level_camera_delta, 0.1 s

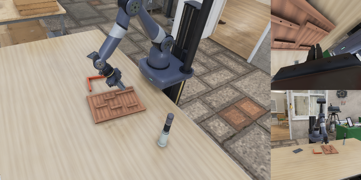R -10 796 874, 61 79 -2, 23 -15 96, 6. Base. Camera 1641, 6 68 73, 100 -8 0

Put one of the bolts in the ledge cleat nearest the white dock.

R522508460480482496494 B500500500
